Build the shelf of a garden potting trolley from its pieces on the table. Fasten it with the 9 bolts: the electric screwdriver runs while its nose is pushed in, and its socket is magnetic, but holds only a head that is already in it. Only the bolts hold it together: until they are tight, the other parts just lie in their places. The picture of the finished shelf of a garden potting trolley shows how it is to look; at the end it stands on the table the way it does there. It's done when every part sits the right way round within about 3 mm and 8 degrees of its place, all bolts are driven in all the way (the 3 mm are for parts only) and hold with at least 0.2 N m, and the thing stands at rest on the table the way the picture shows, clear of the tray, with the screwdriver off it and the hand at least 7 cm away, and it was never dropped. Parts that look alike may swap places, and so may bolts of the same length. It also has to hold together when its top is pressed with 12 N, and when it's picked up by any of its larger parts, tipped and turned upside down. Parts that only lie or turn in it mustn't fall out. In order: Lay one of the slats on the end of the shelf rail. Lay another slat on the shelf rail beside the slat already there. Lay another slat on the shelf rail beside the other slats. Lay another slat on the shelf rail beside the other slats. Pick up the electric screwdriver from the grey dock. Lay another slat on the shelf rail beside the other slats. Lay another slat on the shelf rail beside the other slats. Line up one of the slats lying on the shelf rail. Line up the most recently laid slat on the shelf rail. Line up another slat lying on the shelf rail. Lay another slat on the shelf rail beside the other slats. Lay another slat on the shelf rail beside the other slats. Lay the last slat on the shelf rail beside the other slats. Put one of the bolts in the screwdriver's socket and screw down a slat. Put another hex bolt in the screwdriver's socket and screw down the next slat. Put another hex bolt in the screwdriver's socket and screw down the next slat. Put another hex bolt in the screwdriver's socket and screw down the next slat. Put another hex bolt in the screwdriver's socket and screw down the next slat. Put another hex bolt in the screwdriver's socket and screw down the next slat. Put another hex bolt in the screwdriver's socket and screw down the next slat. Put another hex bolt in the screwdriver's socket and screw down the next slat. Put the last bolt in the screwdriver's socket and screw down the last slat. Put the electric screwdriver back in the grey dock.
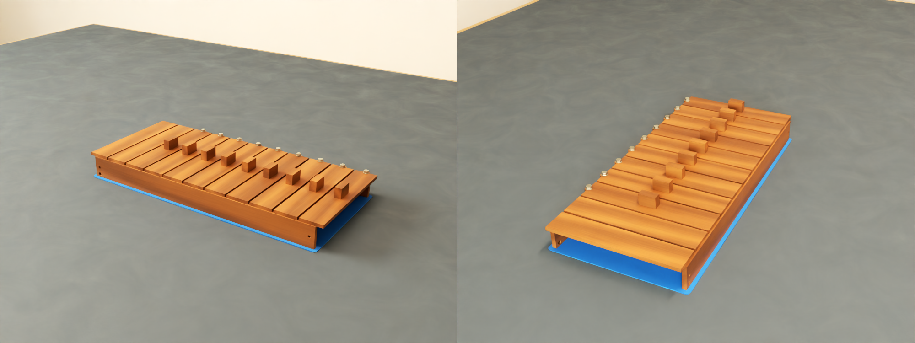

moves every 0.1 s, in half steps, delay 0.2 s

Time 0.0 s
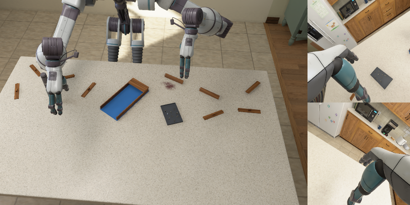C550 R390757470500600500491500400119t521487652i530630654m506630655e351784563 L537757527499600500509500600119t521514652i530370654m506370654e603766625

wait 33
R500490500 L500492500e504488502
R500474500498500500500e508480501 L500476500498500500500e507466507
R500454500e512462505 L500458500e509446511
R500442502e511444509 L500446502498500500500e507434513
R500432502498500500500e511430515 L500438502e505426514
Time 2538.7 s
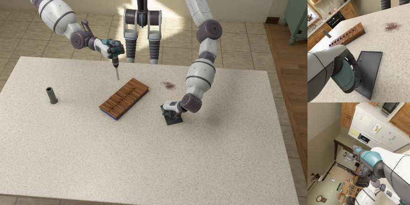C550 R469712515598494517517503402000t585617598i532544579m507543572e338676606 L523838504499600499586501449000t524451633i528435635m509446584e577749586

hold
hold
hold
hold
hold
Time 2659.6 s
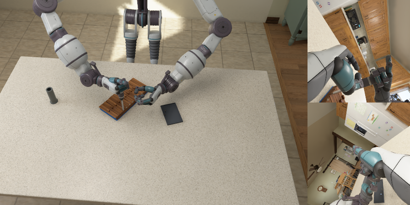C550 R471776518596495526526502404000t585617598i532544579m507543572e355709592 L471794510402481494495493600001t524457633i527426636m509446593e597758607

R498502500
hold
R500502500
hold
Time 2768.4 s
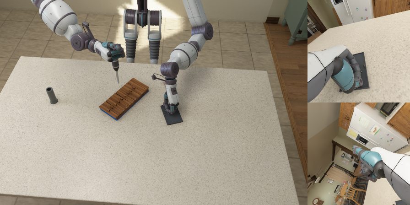C550 R470712508599496514514504401000t585617598i532544579m507542572e341673603 L519837516480597490453499588000t524452633i528436635m509445581e580791643

L504484502i500501499
Lm500500502
hold
hold
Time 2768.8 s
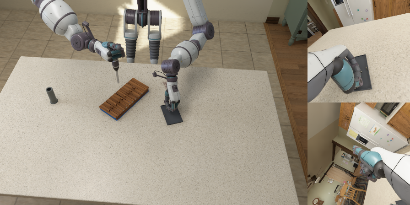C550 R470712509599496514514504401000t585617598i532544579m507542572e342673603 L521833516480597490453499588000t524452633i528436635m509446585e582790643

Li500501500m500500501
L500500502
hold
hold
hold
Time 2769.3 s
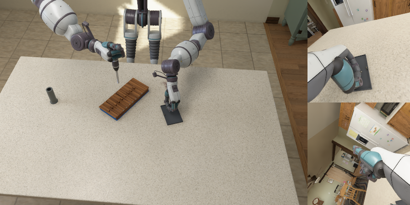C550 R470712508599496514514504401000t585617598i532544579m507542572e342673603 L520833517480597490453499588000t524452633i528435635m509446586e582790643

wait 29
Lt501498499
hold
hold
hold
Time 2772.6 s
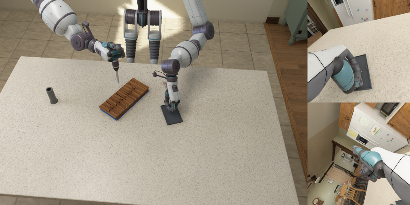C550 R470712508599496514514504401000t585617598i532544579m507542572e342673603 L520833517480597490453499588000t524452633i528436635m509446586e582790643

hold
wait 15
L500498500
L498480500
L496456498498500504500
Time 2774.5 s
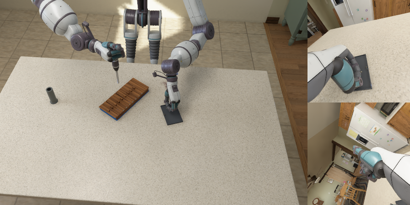C550 R470712508599496514514504401000t585617598i532544579m507542572e342673603 L520833517480597490453499588000t524452633i528435635m509446586e582790643

L486450495495502514500e512492497
L473460494494506525500
L465470493493508533500
L463476491493508535500
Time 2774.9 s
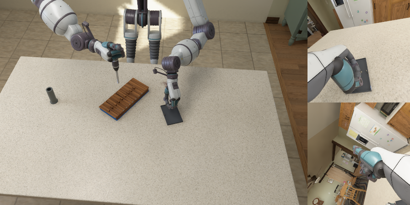C550 R470712508599495514514504401000t585617598i532544579m507542572e342673603 L519826516476596489453499588000t524452633i528435635m509446586e583789643

L463478491491506537500
L461478491491506537500t500499500
L461480491491508537500
L461478491491508537500
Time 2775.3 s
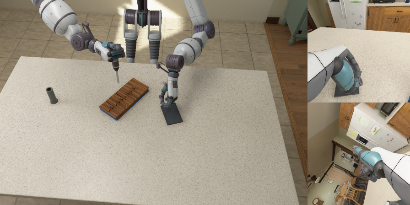C550 R470712508599496514514504401000t585617598i532544579m507542572e342673603 L510819514452587485459493591000t525452633i528435635m509446586e583790645

L461480491491506537500t500498499
L461480491491506537500
L461480491489506537500i500502499e500502504
L459480491489506537500
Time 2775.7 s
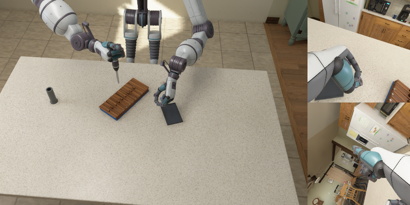C550 R470712508599496514514504401000t585617598i532544579m507542572e342673603 L500814512430570484467489594000t524452633i528436635m509446586e582791648

L459482491491508537500
L457480490491508537500
L459480489491506537500
L459482491491506537500
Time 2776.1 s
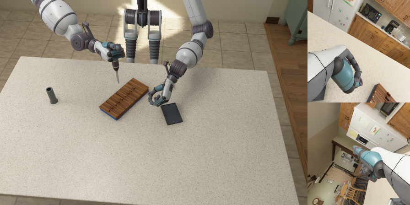C550 R470712509599496514514504401000t585617598i532544579m507542572e341673603 L490808510414548484475487596000t524452633i528436635m509446586e582791647

L459482491491506537500e506488473
L461484491493506535500i500501499e475506484
R508500499 L461484489493506535500e434530500
R520500498 L457484490491508535500
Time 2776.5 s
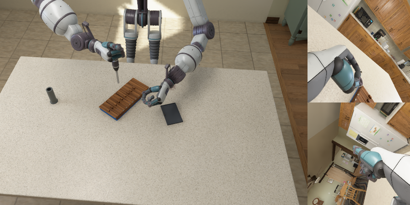C550 R470712508599496514514504401000t585617598i532544579m507542572e341673603 L481803508403522486484488598000t524452633i528436635m509446586e582789642

R540498497 L455482490491506535500
R560498495e530514471 L457480490493506535500
R562498495 L467486493494504529500e412522499
R548500496 L480490496496502518500
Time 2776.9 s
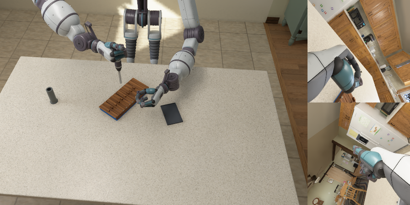C550 R475712508599496514515504401000t585617598i532544579m507542572e344675600 L472798505400496491491491599000t524451633i528436635m509446586e563797643

R526500498 L490494499497502510500
hold
hold
hold
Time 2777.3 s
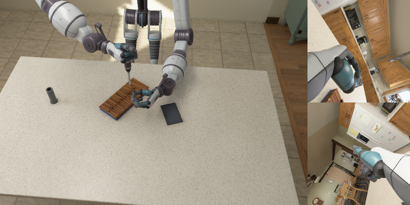C550 R485713507599496515515504401000t585617598i532544579m507542572e348678595 L467795504402481494495493600000t524451633i528436635m509446586e549800643

hold
hold
Li500501500
L500500500
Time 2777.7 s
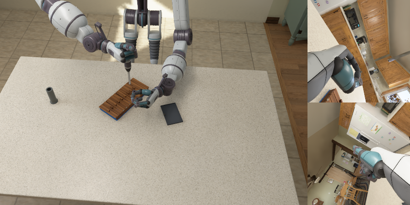C550 R485712507599496514514504401000t585617598i532544579m507542572e348678596 L466794504402480494496494600000t524451633i528436635m509446586e549800643

hold
hold
hold
hold
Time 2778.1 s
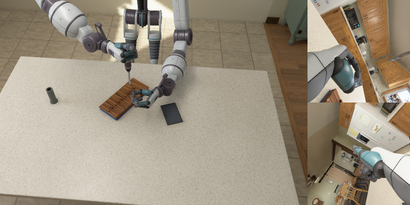C550 R485712507599496514514504401000t585617598i532544579m507542572e348678596 L466794504402480494496494600000t524451633i528436635m509446586e549800643

hold
hold
hold
hold
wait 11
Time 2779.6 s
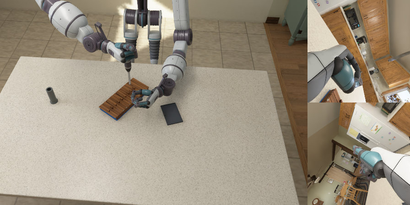C550 R485712507599496514514504401000t585617598i532544579m507542572e348678596 L466795504402480494496494600000t524451633i528436635m509446586e549800643

hold
hold
hold
hold
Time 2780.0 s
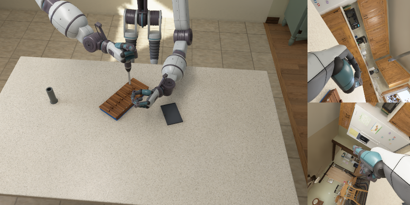C550 R485712507599496514514504401000t585617598i532544579m507542572e348678596 L466795504402480494496494600000t524451633i528436635m509446586e549800643

hold
hold
hold
hold
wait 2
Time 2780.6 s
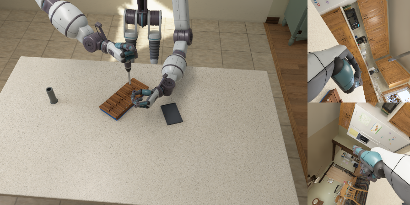C550 R485712507599496514514504401000t585617598i532544579m507542572e348678596 L466795504402480494496494600000t524451633i528436635m509446586e549800643

hold
hold
hold
hold
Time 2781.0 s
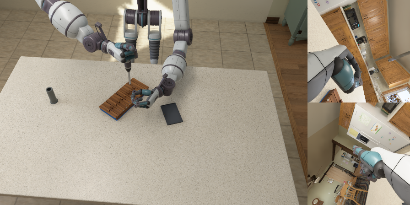C550 R485712507599496514514504401000t585617598i532544579m507542572e348678596 L466795504402480494496494600000t524451633i528436635m509446586e549800643

hold
hold
hold
hold
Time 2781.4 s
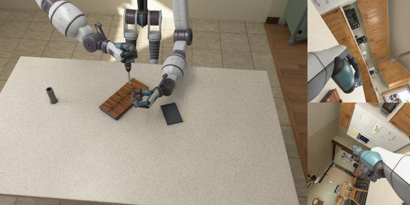C550 R485712507599496514514504401000t585617598i532544579m507542572e348678596 L466795504402480494496494600000t524451633i528436635m509446586e549800643

hold
hold
hold
hold
hold
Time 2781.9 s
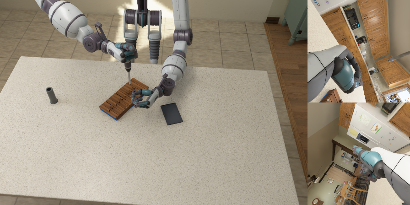C550 R485712507599496514514504401000t585617598i532544579m507542572e348678596 L466795504402480494496494600000t524451633i528436635m509446586e549800643

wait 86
R500504502500496502500
R499510506498492502500
R499520514496484502500
R500532520496476504500
R500542526495468506500
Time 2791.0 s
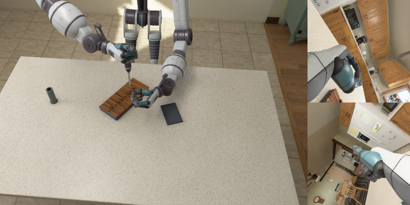C550 R485713508598496517517504402000t585617598i532544579m507542572e349677595 L466794504402480494496494600000t524451633i528436635m509446586e549800643

R499548530495464506500
R499550530495462506500e544500470
R499550530495462506500
R498546524494468504500
